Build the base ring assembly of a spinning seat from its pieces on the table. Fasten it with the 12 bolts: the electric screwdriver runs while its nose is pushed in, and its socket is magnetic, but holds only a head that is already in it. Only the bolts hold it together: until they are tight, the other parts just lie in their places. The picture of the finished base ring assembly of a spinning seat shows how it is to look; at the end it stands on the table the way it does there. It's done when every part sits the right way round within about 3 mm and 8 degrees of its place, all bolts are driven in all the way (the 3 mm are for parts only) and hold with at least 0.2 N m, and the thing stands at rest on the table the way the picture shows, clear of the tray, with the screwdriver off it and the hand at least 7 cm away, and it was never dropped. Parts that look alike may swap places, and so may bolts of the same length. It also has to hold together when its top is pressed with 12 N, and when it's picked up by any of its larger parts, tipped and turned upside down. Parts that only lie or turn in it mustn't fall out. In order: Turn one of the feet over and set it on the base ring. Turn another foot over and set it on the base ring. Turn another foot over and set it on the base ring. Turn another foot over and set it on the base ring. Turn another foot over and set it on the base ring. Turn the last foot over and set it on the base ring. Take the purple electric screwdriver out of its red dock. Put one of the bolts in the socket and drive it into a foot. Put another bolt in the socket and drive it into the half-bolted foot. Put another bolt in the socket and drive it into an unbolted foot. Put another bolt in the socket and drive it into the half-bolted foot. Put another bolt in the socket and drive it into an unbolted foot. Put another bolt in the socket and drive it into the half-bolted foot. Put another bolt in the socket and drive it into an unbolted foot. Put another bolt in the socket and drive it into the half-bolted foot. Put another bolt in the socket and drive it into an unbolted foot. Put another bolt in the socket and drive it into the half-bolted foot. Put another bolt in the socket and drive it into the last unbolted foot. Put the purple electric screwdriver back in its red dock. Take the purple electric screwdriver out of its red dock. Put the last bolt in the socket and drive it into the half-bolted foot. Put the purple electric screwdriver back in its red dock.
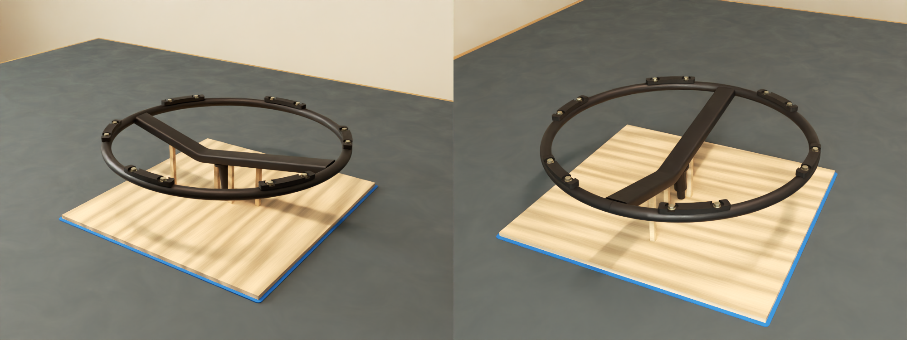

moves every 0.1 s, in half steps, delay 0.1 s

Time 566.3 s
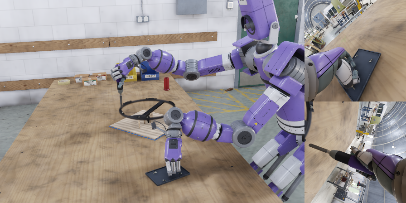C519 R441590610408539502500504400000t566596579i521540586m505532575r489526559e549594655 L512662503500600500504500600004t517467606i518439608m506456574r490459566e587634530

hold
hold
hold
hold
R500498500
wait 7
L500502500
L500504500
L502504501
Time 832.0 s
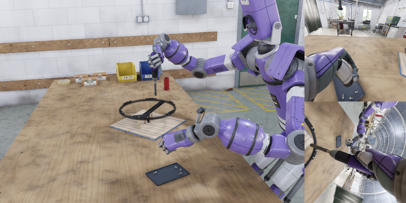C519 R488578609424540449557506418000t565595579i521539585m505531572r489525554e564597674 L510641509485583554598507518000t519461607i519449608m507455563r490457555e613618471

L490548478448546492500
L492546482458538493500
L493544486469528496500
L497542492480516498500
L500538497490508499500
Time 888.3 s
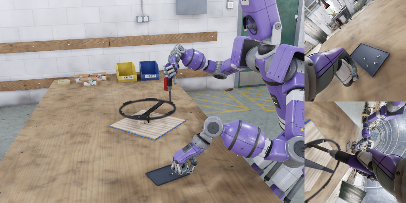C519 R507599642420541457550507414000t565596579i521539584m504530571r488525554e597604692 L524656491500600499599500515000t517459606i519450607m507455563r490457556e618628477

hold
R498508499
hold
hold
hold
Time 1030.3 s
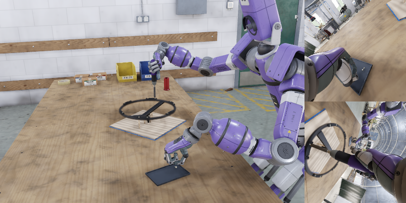C519 R485597660419540456550506414000t565595579i521536582m505528565r489526553e576597685 L517656508499600500599501490000t516459606i520450607m507455563r490457556e610632487

R501500498
R501502498
hold
R500500500
hold
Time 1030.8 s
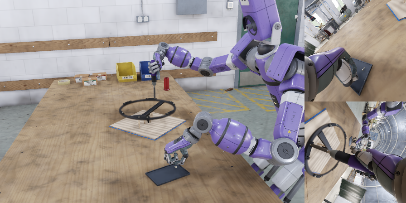C519 R485597660420540456550507414000t565595579i521536582m505528565r489526553e576597685 L517656508499600500599501490000t516459606i520450607m507455563r490457556e610632487

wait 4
R500496500
R502494501
hold
R503498500
R501502498
hold
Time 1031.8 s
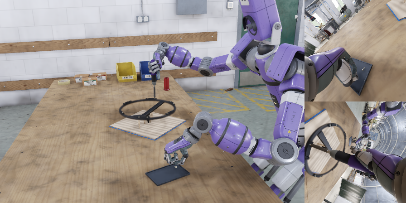C519 R486597660419540456550507414000t565595579i521536582m505528565r489526553e576597685 L517656508499600500599501490000t516459606i520450607m507455563r490457556e610632487

R500502500
R500502500
hold
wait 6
R502498501
R503494500
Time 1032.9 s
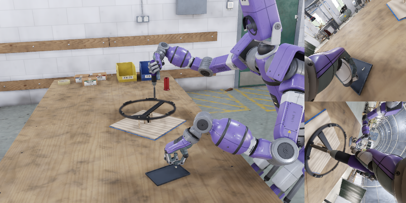C519 R486597660420540456550507414000t565595579i521535582m505528565r489526553e576597685 L517656508499600500599501490000t516459606i520450607m507455563r490457556e610632487

hold
R498494499
hold
R500500500
R500502500
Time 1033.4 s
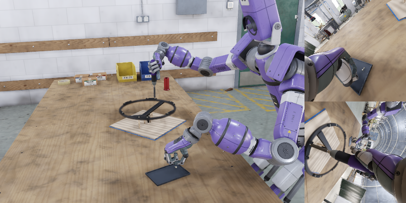C519 R485597660420540456550507414000t565595579i521536582m505528565r489526553e576597685 L517656508499600500599501490000t516459606i520450607m507455563r490457556e610632487

R500502500
R500502500
R502502501
R502502501
hold
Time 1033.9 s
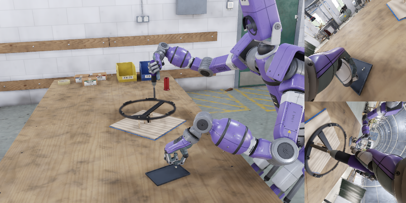C519 R485597660419540456550507414000t565596579i521535582m505528565r489526553e576597685 L517656508499600500599501490000t516459606i520450607m507455563r490457556e610632487

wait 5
R500504500
R498508499
R497510497
R497512497
R498512499
hold
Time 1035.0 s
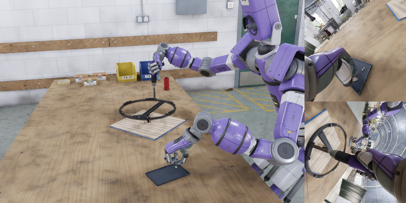C519 R485598660420541456550507414000t565596579i521535582m505528565r488526553e576598684 L517656508499600500599501490000t516459606i520450607m507455563r490457556e610632487

hold
R497508500
hold
hold
hold
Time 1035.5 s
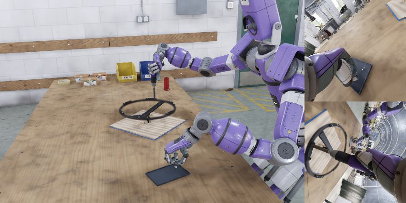C519 R485599660420541457550507414000t565596579i521535582m505528565r488526553e576598684 L517656508499600500599501490000t516459606i520450607m507455563r490457556e610632487

hold
R498508499
hold
hold
hold
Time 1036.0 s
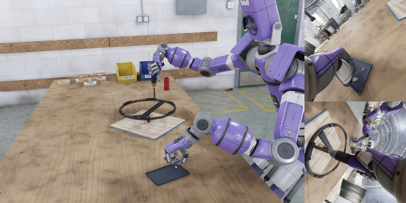C519 R485599660420541457550507414000t565596579i521535582m505528565r488526553e576598684 L517656508499600500599501490000t516459606i520450607m507455563r490457556e610632487

hold
hold
hold
hold
hold
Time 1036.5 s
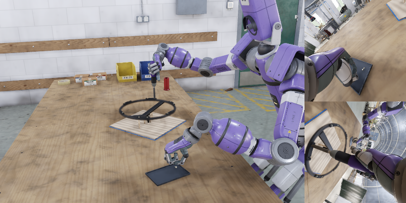C519 R485599660420541457550507414000t565596579i521535582m505528565r488526553e576598684 L517656508499600500599501490000t516459606i520450607m507455563r490457556e610632487

hold
hold
R498508499
hold
R500508500
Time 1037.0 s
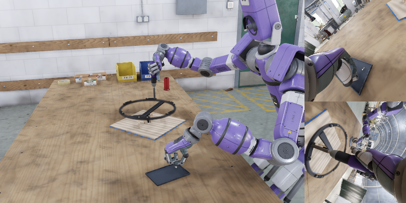C519 R485599659420541457550507414000t565596579i521535582m505528565r488526553e576598684 L517656508499600500599501490000t516459606i520450607m507455563r490457556e610632487

hold
hold
hold
R497508500
hold
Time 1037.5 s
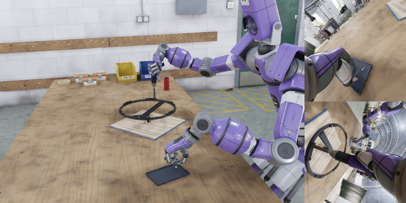C519 R485599660420541457550507414000t565596579i521535582m505528565r488526553e576598684 L517656508499600500599501490000t516459606i520450607m507455563r490457556e610632487

hold
R498508499
hold
hold
hold
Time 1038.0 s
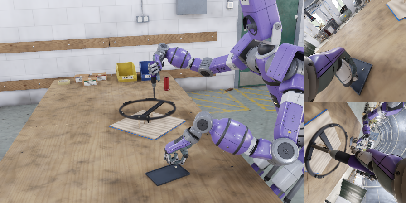C519 R485599660420541457550507414000t565596579i521535582m505528565r488526553e576598684 L517656508499600500599501490000t516459606i520450607m507455563r490457556e610632487

R497508500
hold
hold
R498508499
Ri501499492
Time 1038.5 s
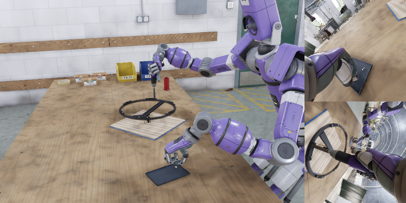C519 R485599660420541456551507414000t566595579i521536582m504528566r488526554e576598684 L517656508499600500599501490000t516459606i520450607m507455563r490457556e610632487

hold
hold
hold
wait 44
R498506499 L500496497
R499502502 L504486493
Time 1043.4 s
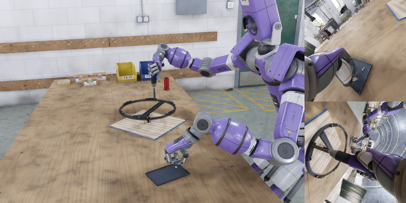C519 R485599660420541457550507414000t565596579i521535581m505528565r488526553e576598684 L517656508499600500599501490000t516459606i520450607m507455563r490457556e610632487

R499498502 L509470481503504500500
R500494500 L516452464504506498500
R500488500 L519436448506506500500e505476464
R500482500 L522424439506506500500
R501468498 L526418435506504500500
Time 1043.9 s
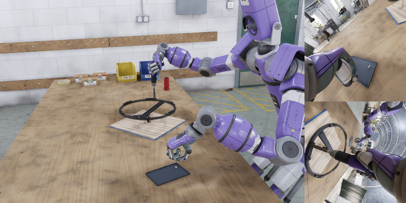C519 R485598660420541456550507414000t565595579i521535581m505528565r489526553e575597684 L521645500499600503599501486000t516459606i520450607m507455563r490457556e611627480

R503454497 L531420437503500500500
R508448488501504498500e505482510 L536424438503496500500
R517444472501512498500 L539424438501490498500
R526448456501516498500 L539424441501486498500
R529448446501520498500 L537424442498484499500
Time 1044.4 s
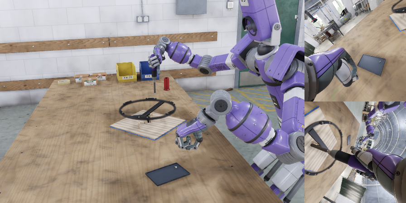C519 R487586656417541461545507411000t565596579i521535581m505528565r489526553e578595688 L529625484499600505599501490000t516459606i520450607m507455563r490457556e614618470

R526454446500518500500 L539426441498482499500
R523466456500514500500 L543428439497478497500
R514482475 L543430442497476497500e527446463
R506492490 L545430446496472499500e541430456
L545432449496472499500e552418453
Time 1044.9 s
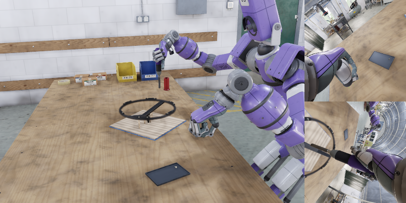C519 R492578646413541471534508406000t565596579i521535581m505528565r489526553e583594691 L540606468499600503600500509000t516459606i520450607m507455563r490457556e621605460

L538438454496474499500e548418460
L529446458496476499500
L521460468498482499500
L513480482
L505492491500498500500
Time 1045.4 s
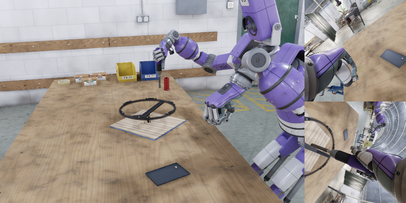C519 R492578646413541471535507407000t565596579i521535581m505528565r489526553e583594690 L548592458500600500596500528000t516459606i520450607m507455563r490457556e628592454

hold
hold
hold
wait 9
B499498500
B499495500
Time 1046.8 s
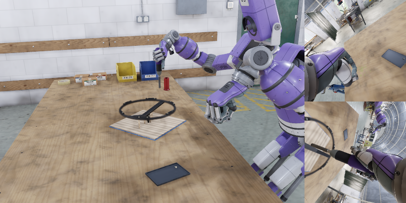C519 R492578646413541471535507407000t565596579i521535581m505528565r489526553e583594691 L548592458500600500596500528000t516459606i520450607m507455563r490457556e628592454

B498492500
B497489500
B497487500
B496484500
B495482500
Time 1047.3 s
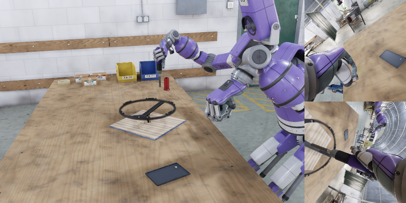C519 R493578652413541471535507407000t565596579i521535581m505528565r489526553e583594697 L549592463500600500596500528000t516459606i520450607m507455563r490457556e628592460

B495480500
B495478500
B494475500
B493473500
R502498501 B492471500
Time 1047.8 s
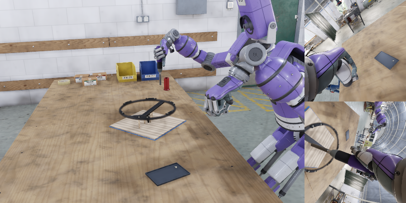C519 R493578664413541471535507407000t565596579i521535581m505528565r489526553e584594709 L550592476500600500596500528000t516459606i520450607m507455563r490457556e629592473

B492469500
B492468501
B492466501
B491464500
B490463500
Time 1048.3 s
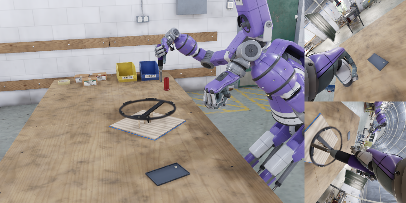C519 R495578681413541471535507407000t565596579i521535581m505528565r489526553e585594726 L551592493500600500596500529000t516459606i520450607m507455563r490457556e631592490

B490462500
B490460500
B490459500
B489459500
B489458500
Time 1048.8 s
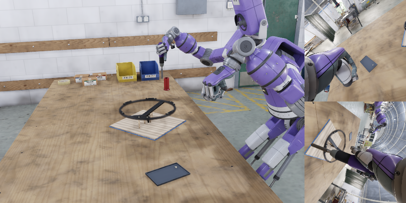C519 R497578703413541471535507407000t565596579i521535581m505528565r489526553e587594747 L553592514500600500596500529000t516459606i520450607m507455563r490457556e633592511

B489458500
B489457501
B489458501
B489457500
B489457500
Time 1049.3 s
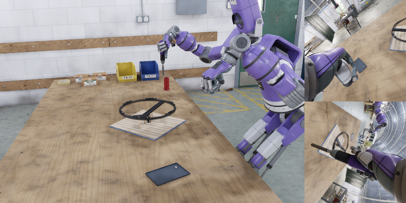C519 R499578725414541471535507407000t565596579i521535581m505528565r489526553e589594770 L556592537500600500596500529000t516459606i520450607m507455563r490457556e635592534

B490459500
B490460500
B490460500
L502500501 B490460500
B490461500
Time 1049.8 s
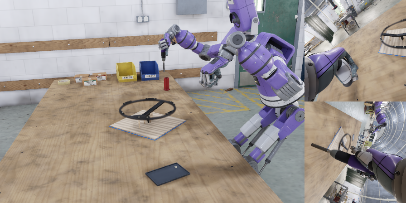C519 R500578746414541471535507407000t565596579i521535581m505528565r489526553e591594791 L557592558500600500596500529000t516459606i520450607m507455563r490457556e637592555

B490462500
B491464501
B491466501
B492467500
B492468500
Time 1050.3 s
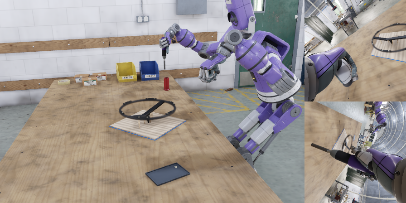C519 R502578765414541471535507407000t565596579i521535581m505528565r489526553e592594810 L559592577500600500596500529000t516459606i520450607m507455563r490457556e639592574

B492470500
B493472500
B494475500
B494477500
B494479500
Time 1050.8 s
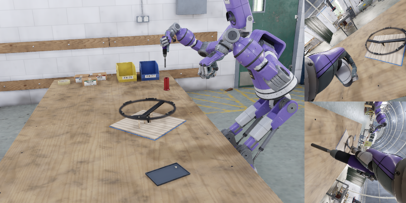C519 R503578779414541471535507407000t565596579i521535581m505528565r489526553e593594824 L560592592500600500596500529000t516459606i520450607m507455563r490457556e640592589

B495482500
B496484500
B497486500
B497489500
B498492500
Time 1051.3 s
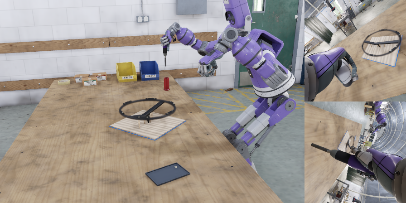C519 R504578788414541471535507407000t565596579i521535581m505528565r489526553e594594833 L561592600500600500596500529000t516459606i520450607m507455563r490457556e640592597

B499494500
hold
hold
hold
hold
